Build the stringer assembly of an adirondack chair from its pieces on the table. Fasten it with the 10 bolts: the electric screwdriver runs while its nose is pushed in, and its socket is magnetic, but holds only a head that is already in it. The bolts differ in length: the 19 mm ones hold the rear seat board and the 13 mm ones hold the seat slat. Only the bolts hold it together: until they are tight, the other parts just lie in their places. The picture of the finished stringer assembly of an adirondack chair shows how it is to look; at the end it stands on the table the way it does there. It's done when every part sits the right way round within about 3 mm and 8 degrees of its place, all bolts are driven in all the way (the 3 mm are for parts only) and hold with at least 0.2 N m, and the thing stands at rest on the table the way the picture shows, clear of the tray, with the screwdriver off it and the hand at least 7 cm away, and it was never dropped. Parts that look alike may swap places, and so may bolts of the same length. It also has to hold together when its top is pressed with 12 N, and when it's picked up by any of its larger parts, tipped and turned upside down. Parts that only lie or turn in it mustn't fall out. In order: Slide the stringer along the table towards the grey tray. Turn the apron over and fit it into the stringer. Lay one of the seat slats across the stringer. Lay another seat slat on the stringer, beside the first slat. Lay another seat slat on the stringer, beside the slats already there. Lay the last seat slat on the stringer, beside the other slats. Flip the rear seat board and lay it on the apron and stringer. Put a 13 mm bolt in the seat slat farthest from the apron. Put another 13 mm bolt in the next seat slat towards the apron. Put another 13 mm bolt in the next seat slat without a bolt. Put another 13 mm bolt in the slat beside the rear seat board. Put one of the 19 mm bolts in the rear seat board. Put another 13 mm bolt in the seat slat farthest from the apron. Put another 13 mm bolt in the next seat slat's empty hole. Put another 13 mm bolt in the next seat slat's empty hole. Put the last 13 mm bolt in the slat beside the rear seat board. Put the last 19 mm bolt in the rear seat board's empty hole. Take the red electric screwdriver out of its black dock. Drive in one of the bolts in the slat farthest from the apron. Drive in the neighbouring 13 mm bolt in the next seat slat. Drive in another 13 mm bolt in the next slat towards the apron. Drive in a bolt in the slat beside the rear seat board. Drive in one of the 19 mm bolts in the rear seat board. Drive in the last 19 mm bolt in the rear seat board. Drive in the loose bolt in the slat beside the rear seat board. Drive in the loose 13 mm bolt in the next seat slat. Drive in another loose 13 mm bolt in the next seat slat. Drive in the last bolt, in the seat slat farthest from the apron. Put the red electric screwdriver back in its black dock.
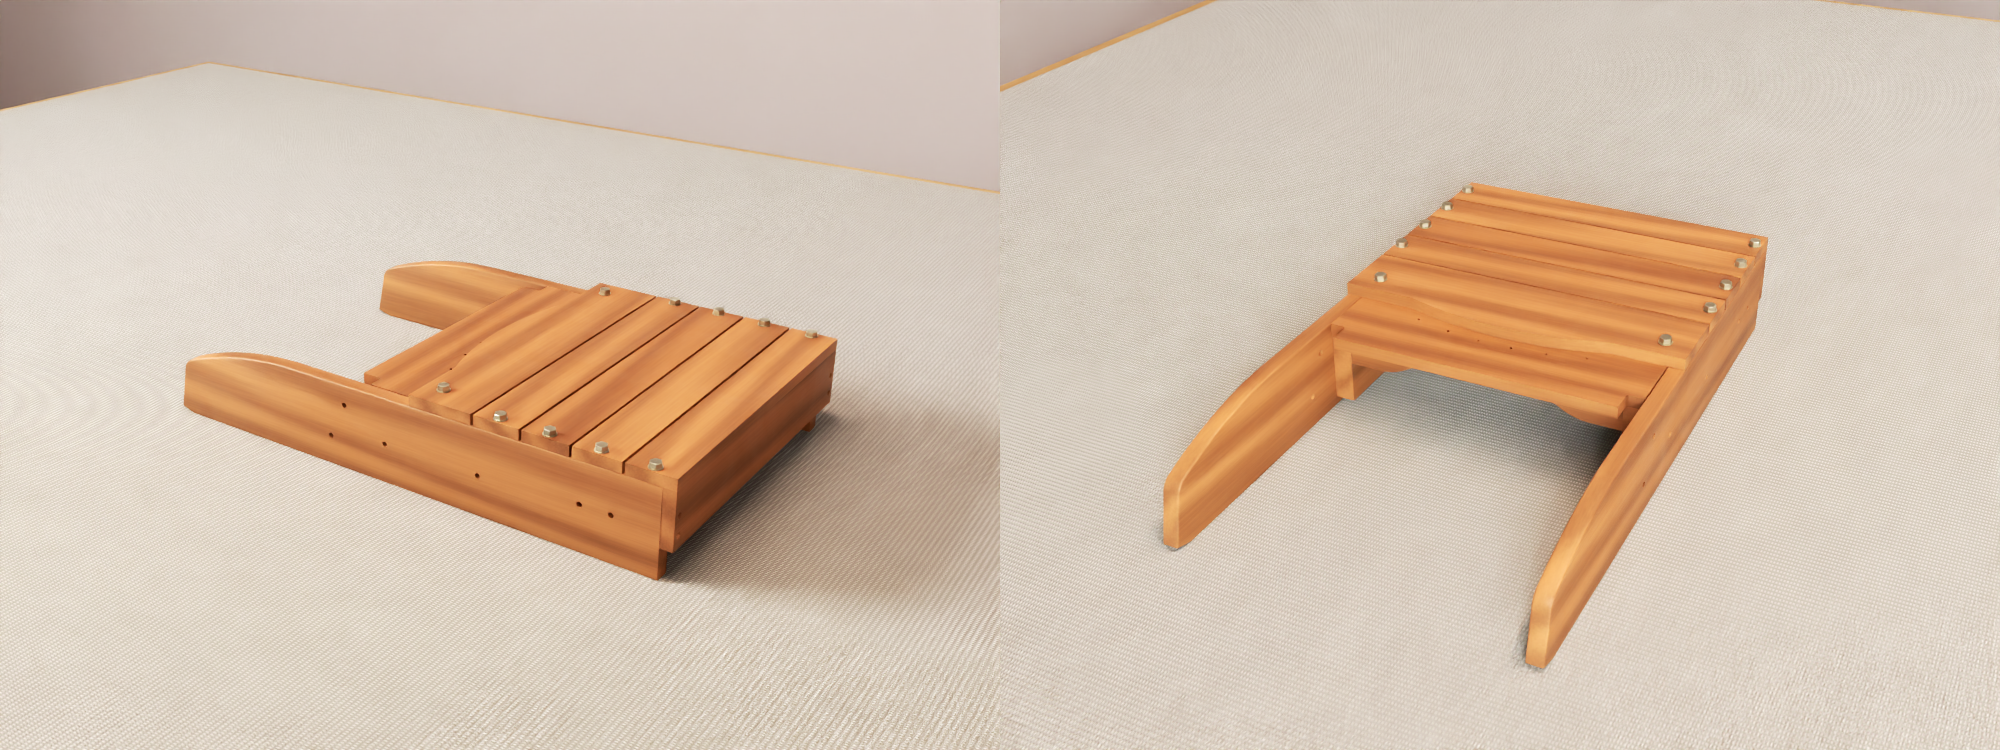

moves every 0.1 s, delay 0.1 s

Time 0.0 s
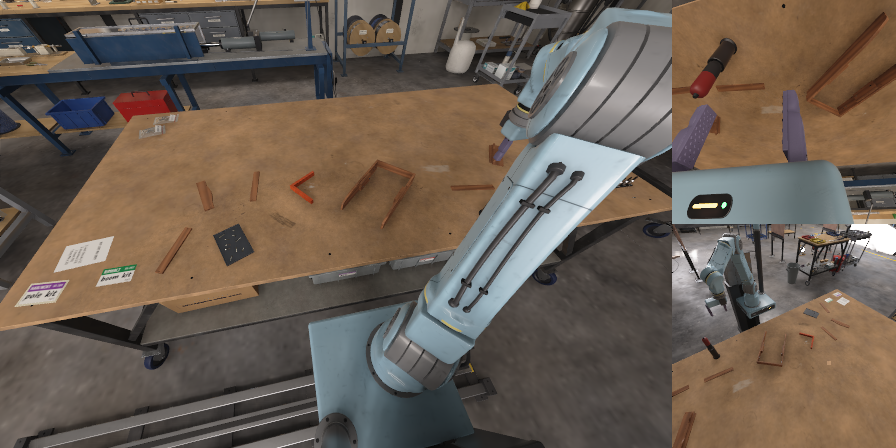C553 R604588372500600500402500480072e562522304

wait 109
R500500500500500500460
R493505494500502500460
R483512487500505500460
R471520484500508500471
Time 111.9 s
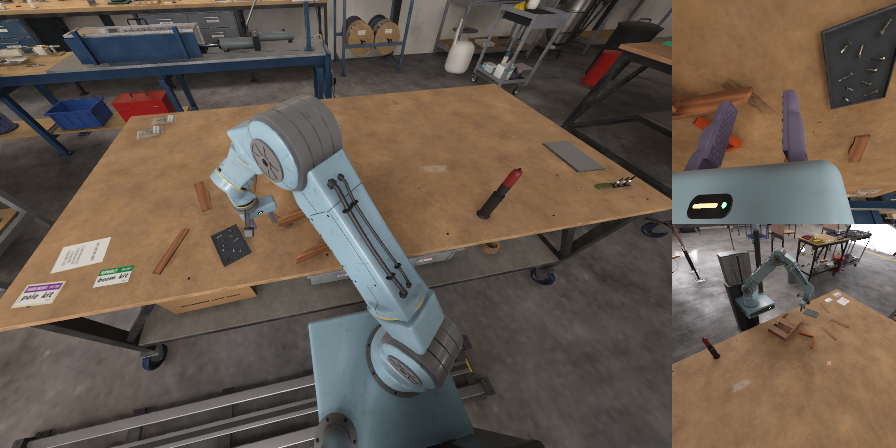C553 R436642357500600500412500452048e489541317

B500567499
B500565500
B500561500
B500558500
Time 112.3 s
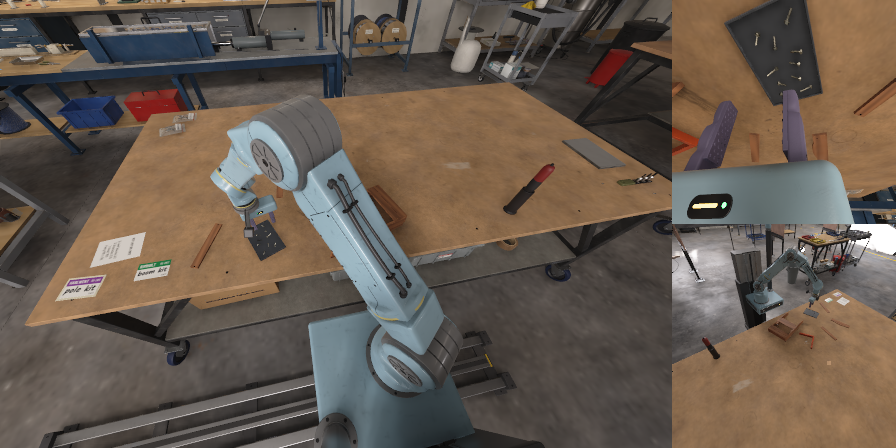C553 R436642357500600500412500452048e489541317

B500554500
B500550500
B500546500
B500540499
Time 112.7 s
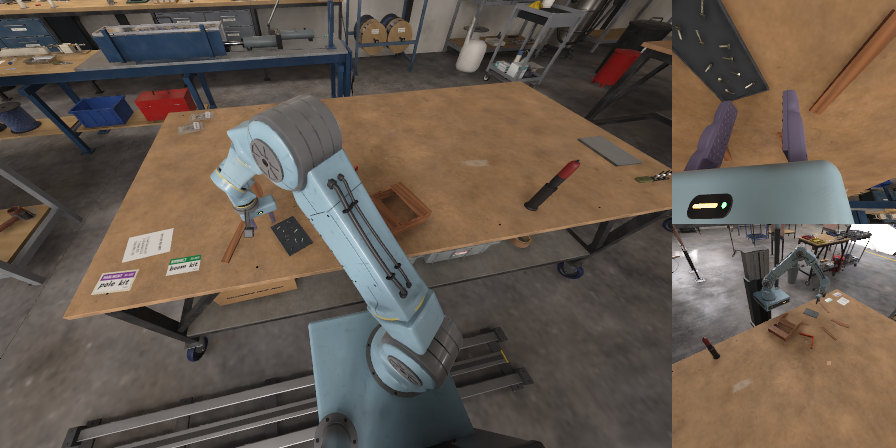C553 R436642357500600500412500452048e488541316

B500535499
B500529500
B500523500
B500517500
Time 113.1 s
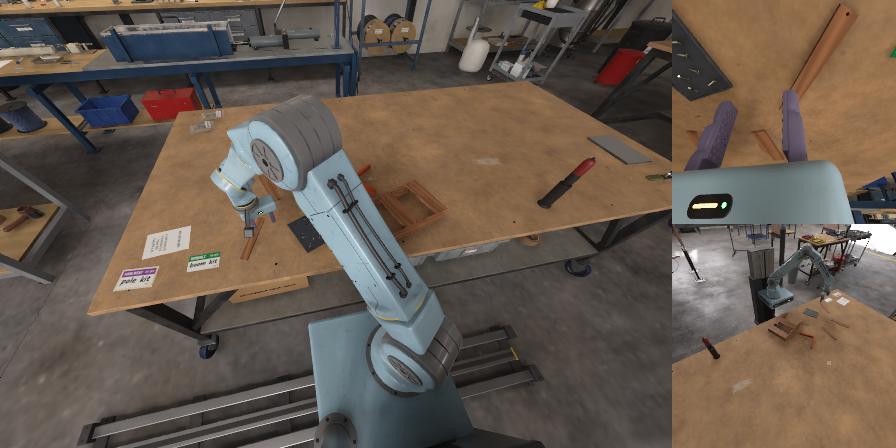C553 R436642357500600500412500452048e486541316

B500510500
hold
hold
hold
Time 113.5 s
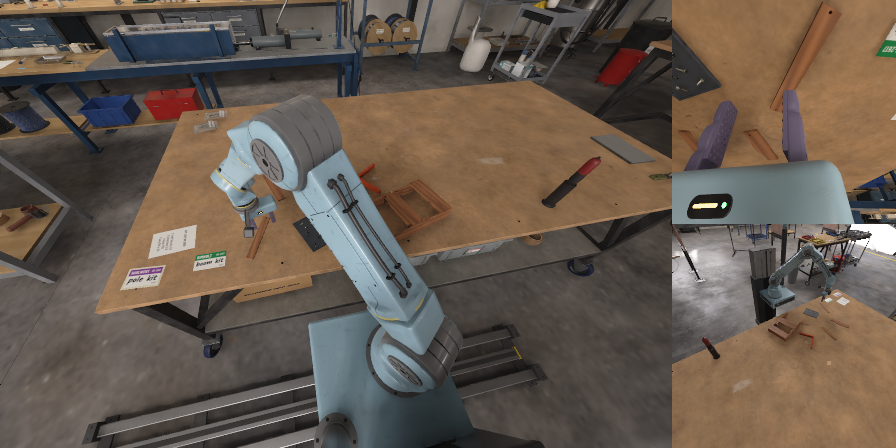C553 R436642357500600500412500452048e486541316

hold
hold
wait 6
R505501507500501500500
R512502517500503500500
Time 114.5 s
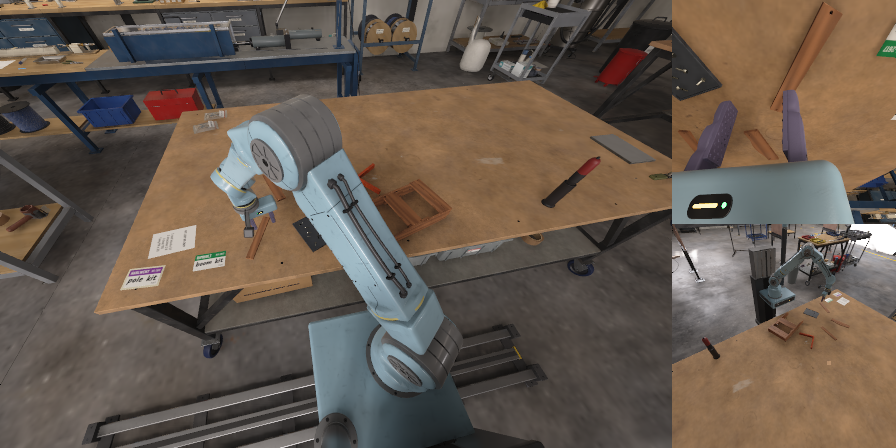C553 R436642357500600500412500452048e486541316

R518503528500505500500
R522503536500506500500
R526504540500506500500
R527503540500506500500
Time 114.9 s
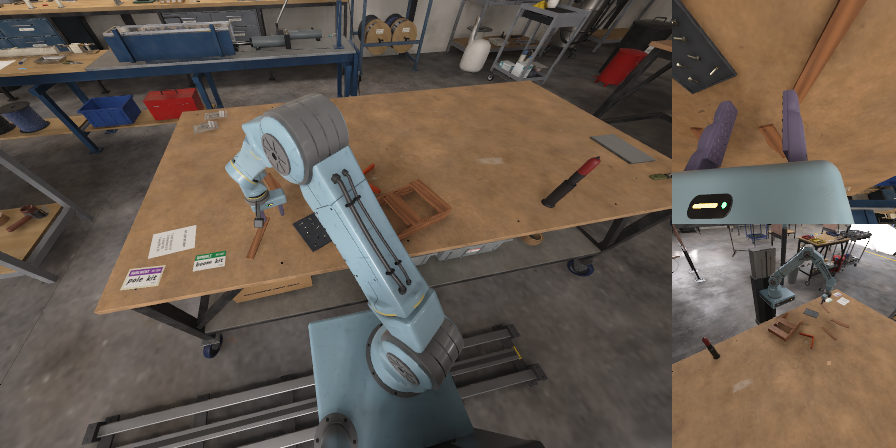C553 R443643368500600500409500458048e489543322

R527503540500506500500
R527505541500507500500
R526505541500507500500
R526504540500506500500
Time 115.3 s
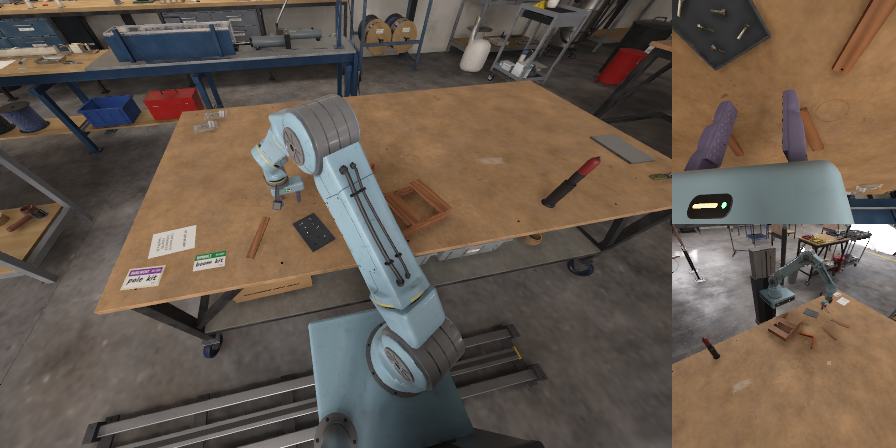C553 R453644383500600500406500466048e493547331

R527504540500506500500
R528506542500507500500
R528507542500507500500
R528506540501507500500
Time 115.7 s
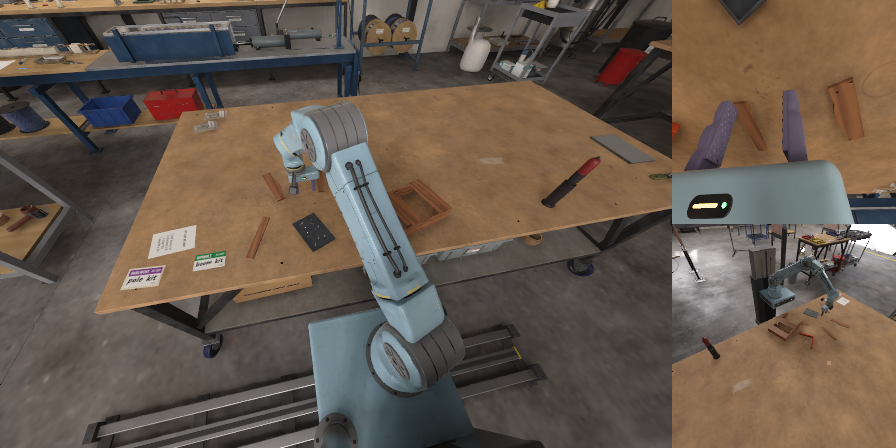C553 R466647403500600499403500476048e498554341

R525506536501506500500
R522509532500505500500
R515513523500503500500
R506515510
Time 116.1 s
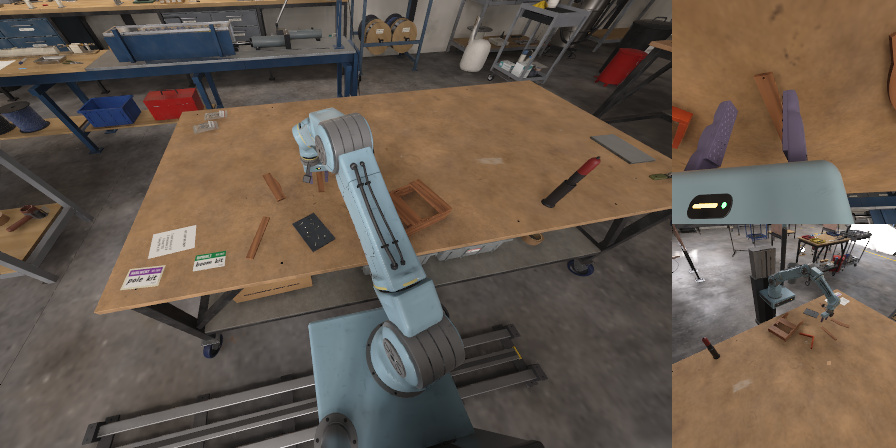C553 R477650419500600500401500485048e503564351

R500512502
hold
hold
hold
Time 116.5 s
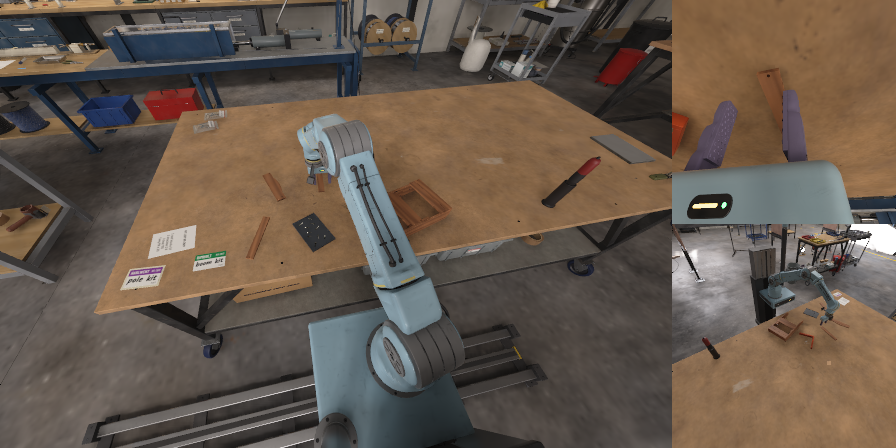C553 R478655422500600500401500486048e503568353

hold
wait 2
R499502502500500500490
R498508510
R498515518
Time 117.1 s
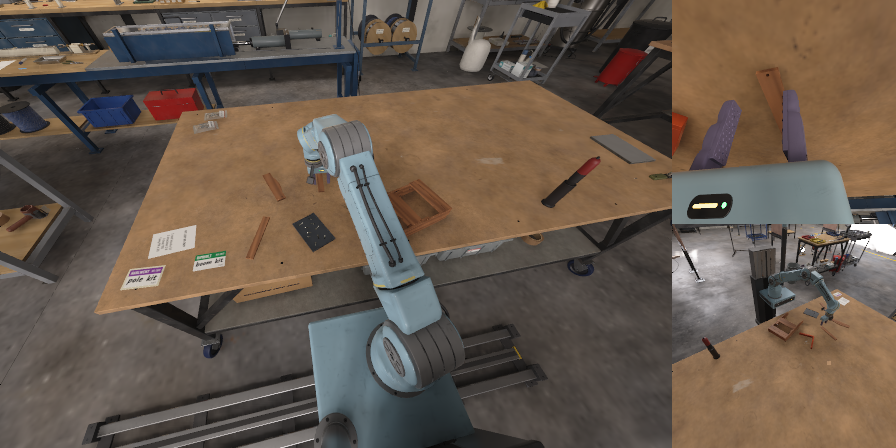C552 R478655423500600500401500486037e503568354

R498521520
R499522516
R499517509
R500511503
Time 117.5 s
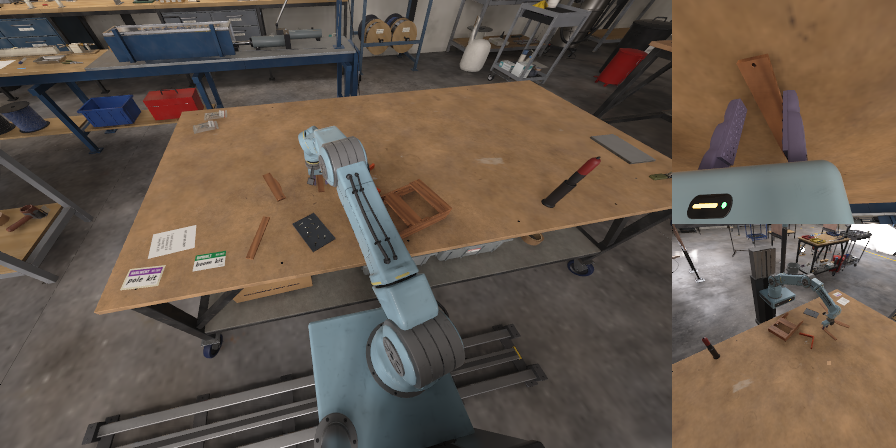C553 R477664430500600500401500486038e503580359

R500507500
R500506500
hold
hold
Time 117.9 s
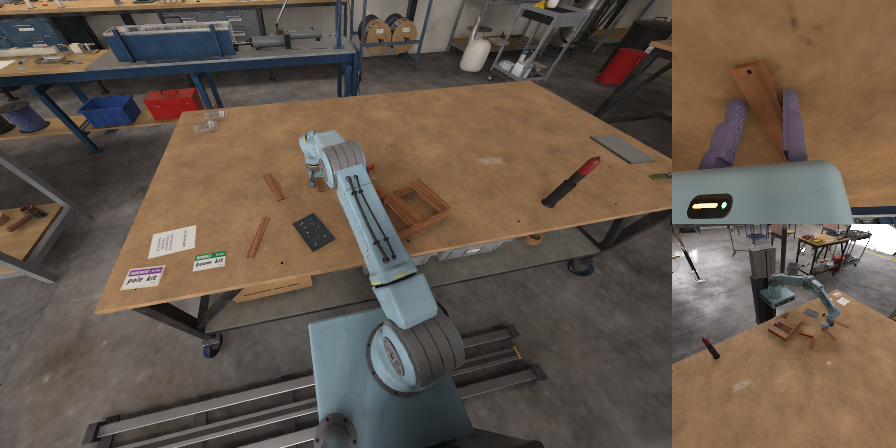C553 R477667431500600500401500486038e502584360

hold
hold
hold
R500501500
R500502501
R500500500
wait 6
R501500501
R503499501500500500481
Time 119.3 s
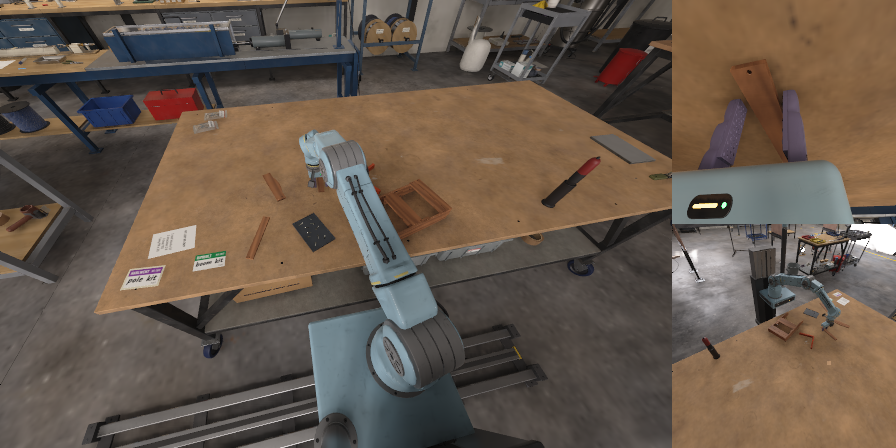C553 R477667431500600500401500486038e502583360

R503499501
hold
hold
hold
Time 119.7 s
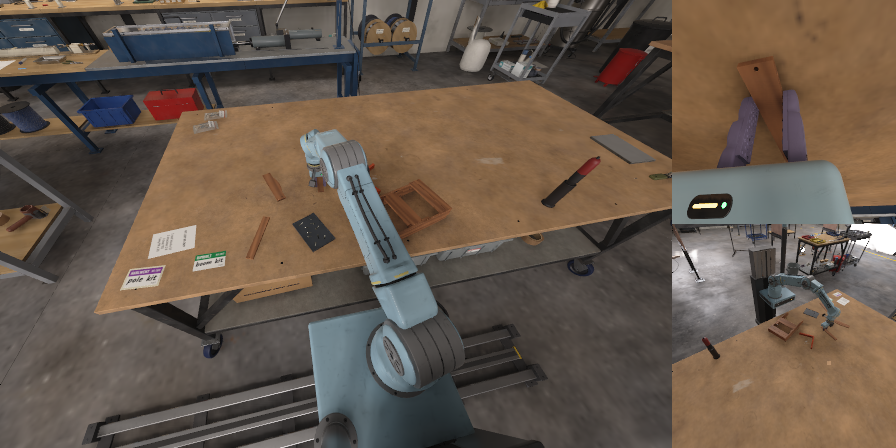C553 R478667431500600500401500486025e503583360

R500500500500500500491
hold
hold
hold
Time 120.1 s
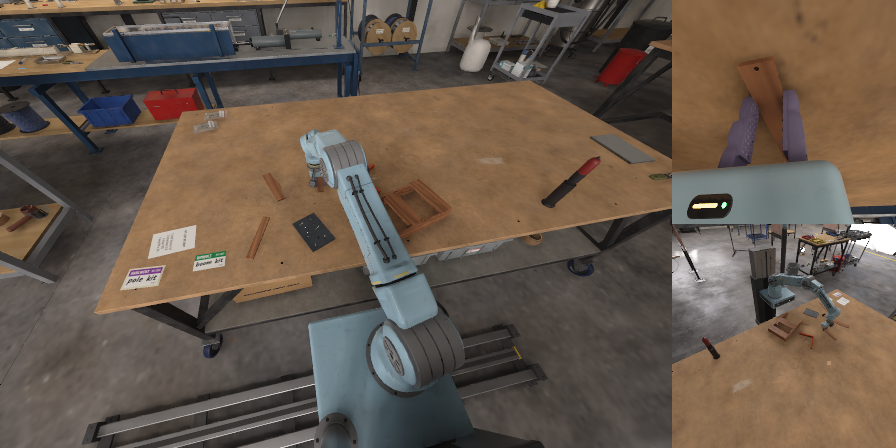C553 R478667431500600500401500486024e503583360

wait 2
R501498500
R503487498
R508477496500499500500
R523476489500498499500
R538481483500496498500
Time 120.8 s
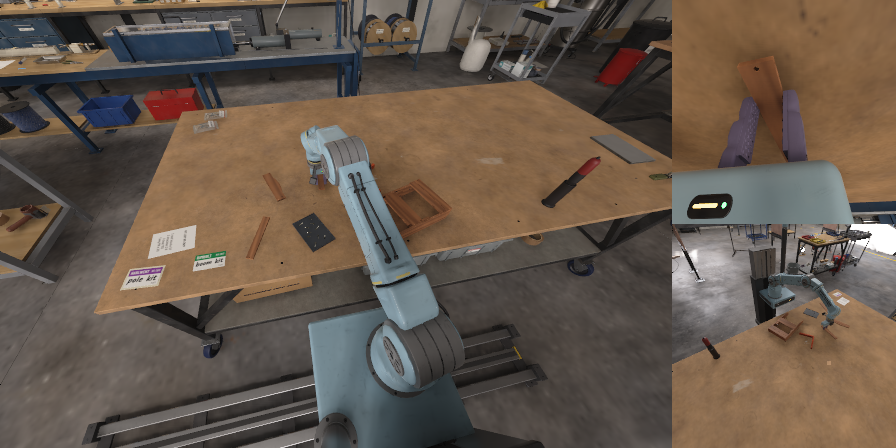C553 R480661430500600500401500486024e504579359

R546484479500495497500
R546487479500495497500
R548489480500496497500
R549489481501496497500
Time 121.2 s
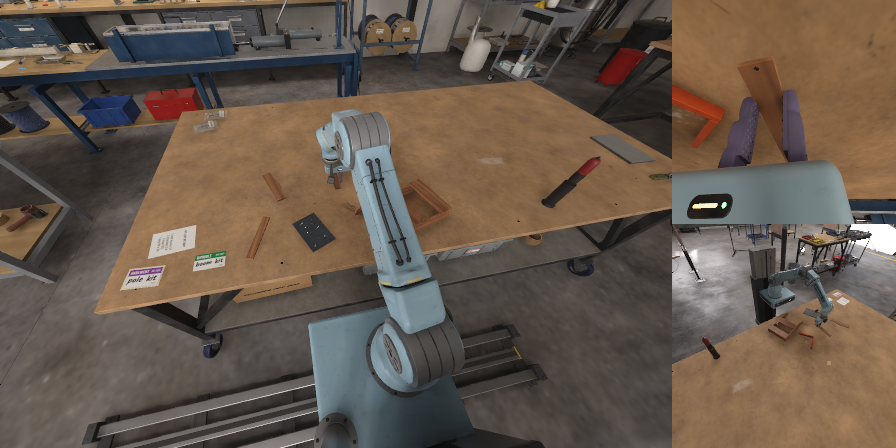C553 R498654422504600501402504479024e513562353

R547490481501495497500
R547491479500495497500
R547493479500495497500
R548493479501495497500
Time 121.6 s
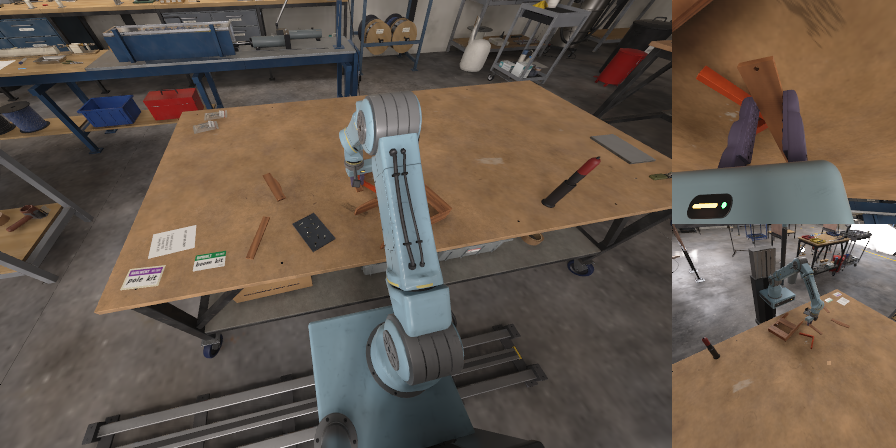C553 R519650414508600502404508473024e523550347

R549493478501495497500
R548493478501496497500
R549494479501495497500
R548494480501495497500
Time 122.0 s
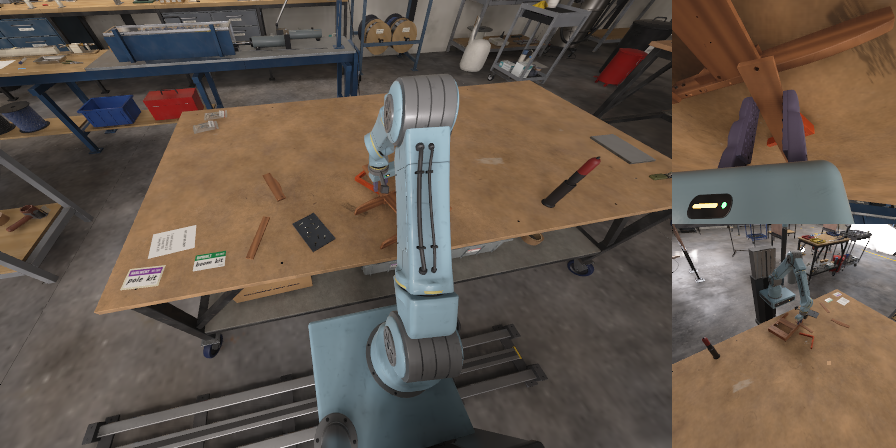C553 R540647404512599505407512466024e533542341

R548494481501495497500
R548494481501495497500
R549495480501495497500
R549498480501496497500
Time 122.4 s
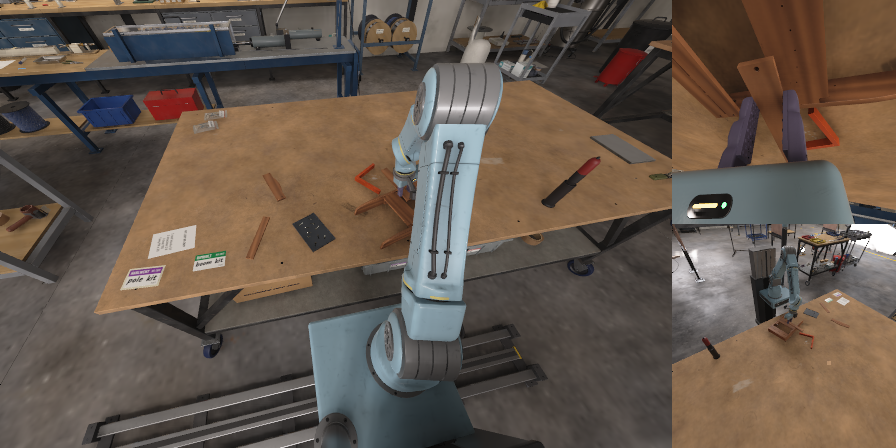C553 R558645397515599507410516460024e543537335

R546502481501496498500
R540508483501496498500
R523513490
R507517496
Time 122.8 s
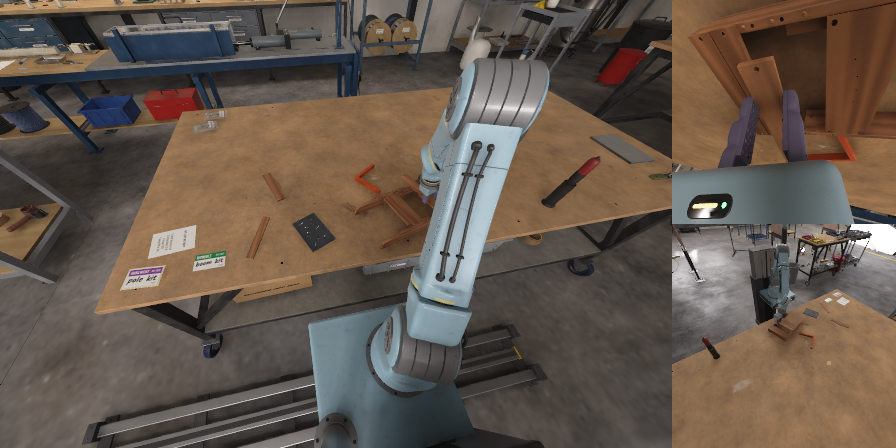C553 R579645389518598510413520454024e553535331

R500511500
R499504500
hold
hold
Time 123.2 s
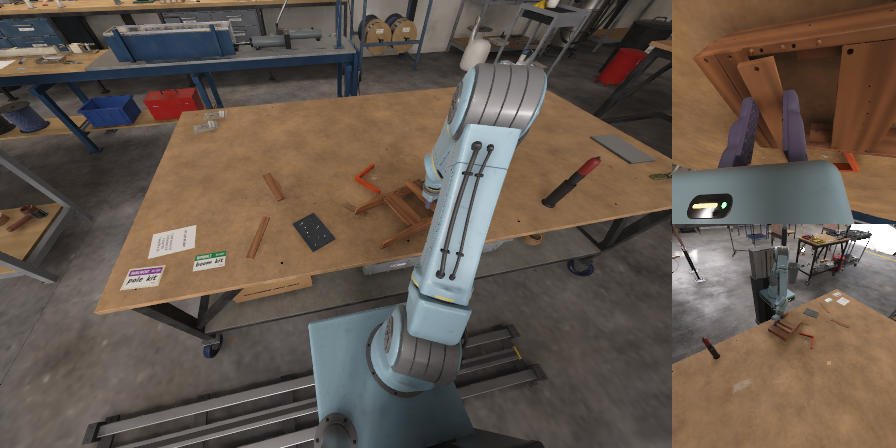C553 R583650387519598510414521453024e555537334

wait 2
R501501500
R502505500499501499500
R503509501
R502509501499500499500
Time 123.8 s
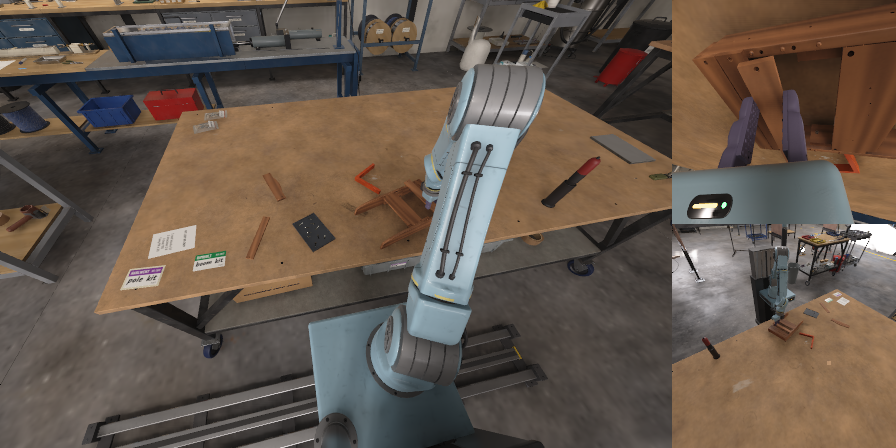C553 R583651387519598510414521453024e555537334

R502505500
R500502500
R500502500
R500503499
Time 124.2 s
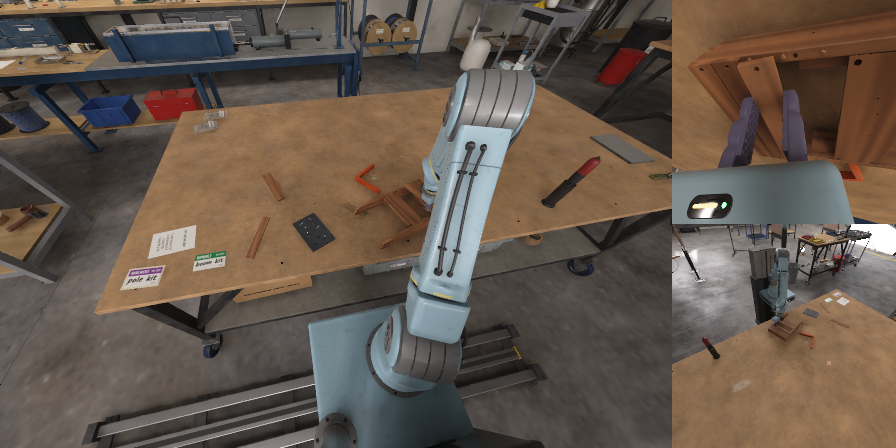C553 R584654387520598509414522453024e554539336

R500503499
R500502500
hold
hold
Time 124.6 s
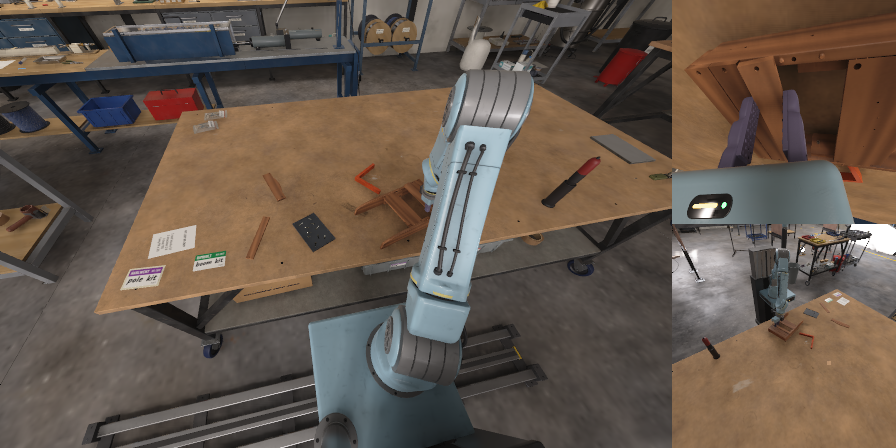C553 R584654387520598509414522453024e555540337

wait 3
R500501500500501500515
R500501500500501500509
hold
hold
R499498500
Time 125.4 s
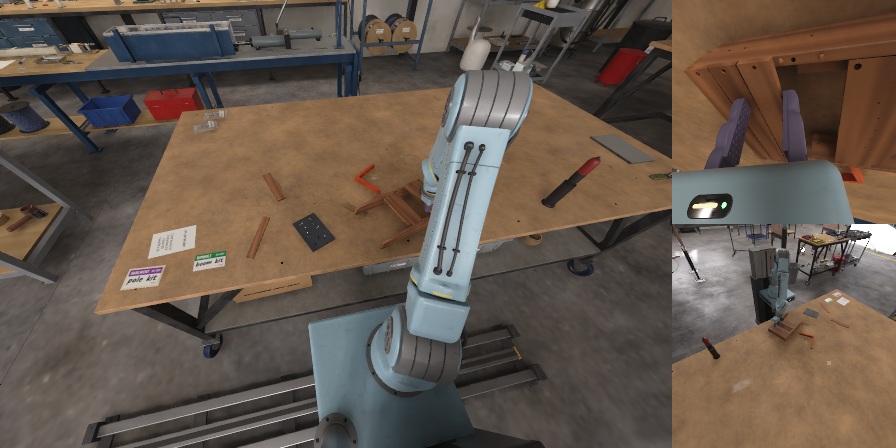C553 R584655387520598509414522454033e554540337

R498494499
R499489498500500501514
R507484499498500504500
R516482501496499508500
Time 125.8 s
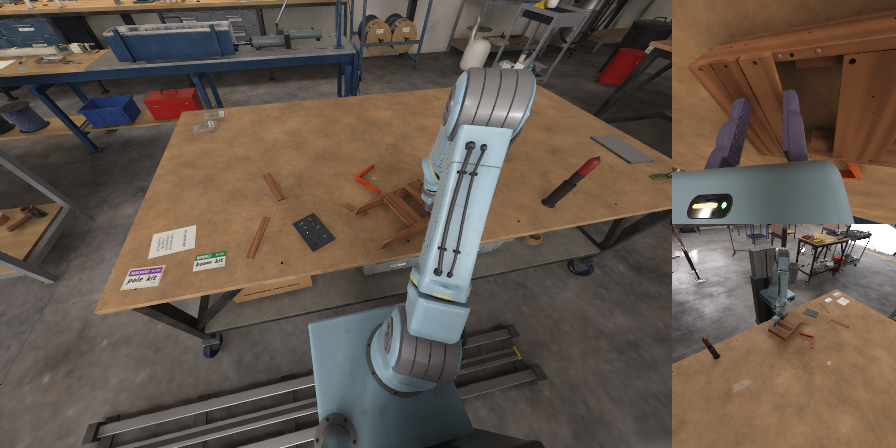C553 R583653387520598509414522454034e554538335

R523483502496499510500
R524484502496500511500
R519487501496500509500
R514491501497500507500
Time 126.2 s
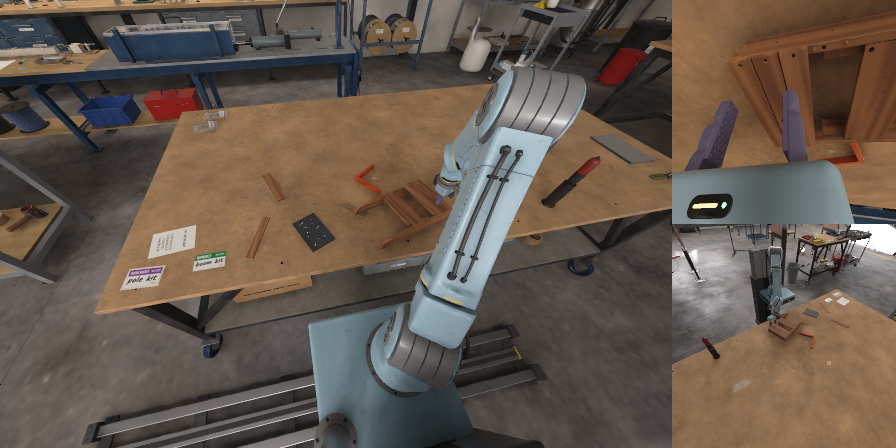C553 R592645387506600503412507453048e567538330

R507495501
hold
hold
hold
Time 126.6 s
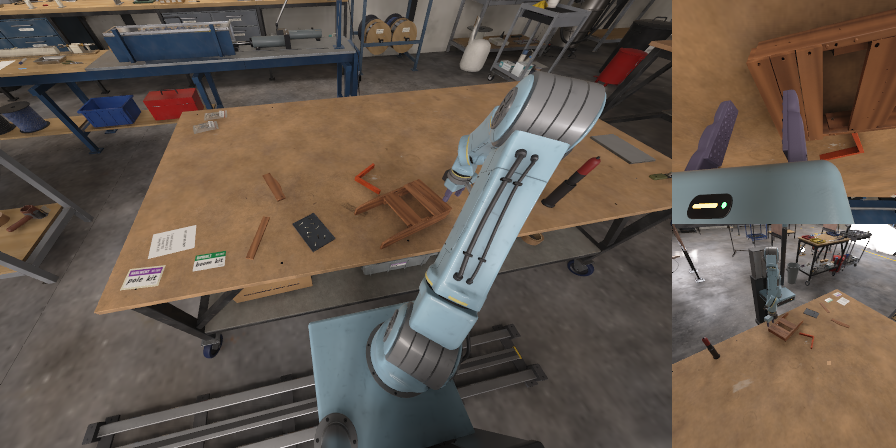C553 R595642387500600500412500453048e571539329

hold
hold
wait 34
R492500498500501500500
R479501495500502500500
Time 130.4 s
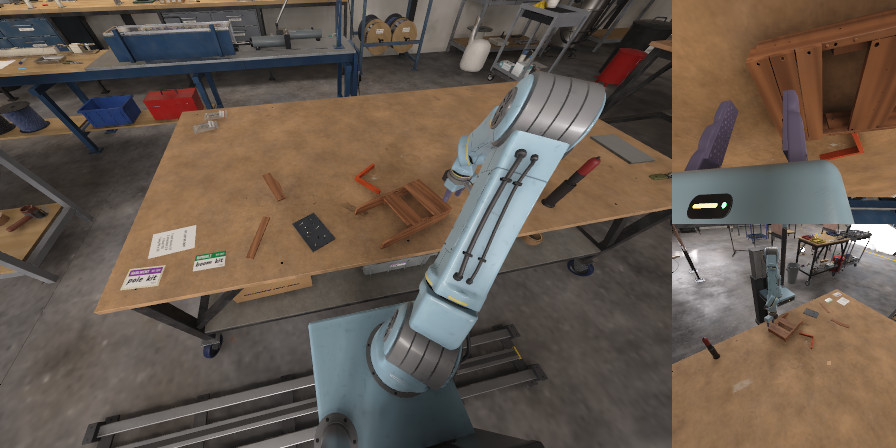C553 R595642387500600500412500453048e571539329

R464502491500503500500
R455503488500505500500
R451503486500505500500
R450502487500505500500
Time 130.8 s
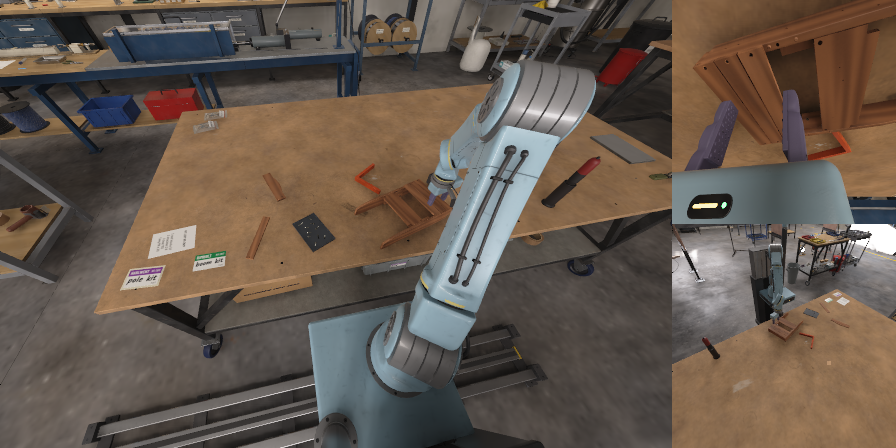C553 R579643383500600500409500458048e564535328

R450502488499505500500
R449502489499505500500
R449502489500505500500
R449501488500505500500
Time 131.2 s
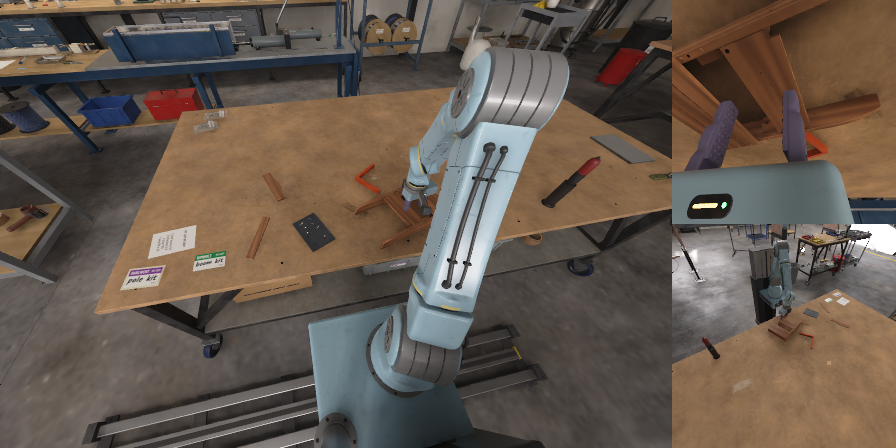C553 R557644378500600500406500465048e552531326

R449500488500505501500
R449501489500505501500
R449501489500505500500
R448501488500505500500
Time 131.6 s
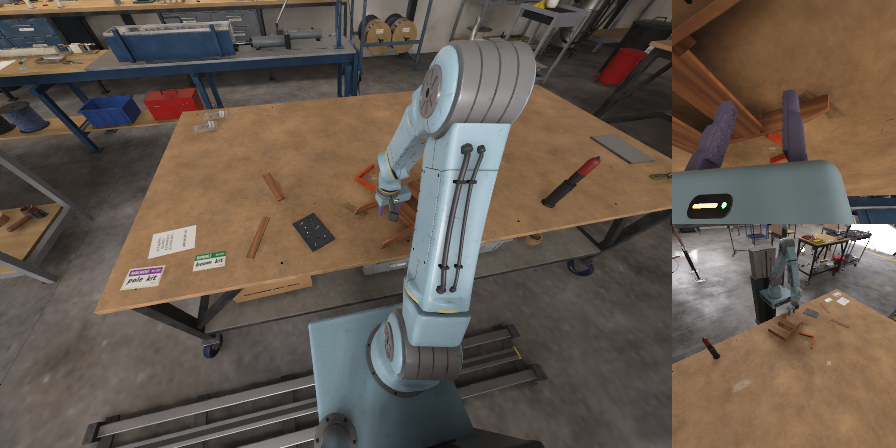C553 R535644372500600500404500472048e539528324

R449501488500505500500
R450503487500505500500
R450503486500505500500
R449502486499505501500
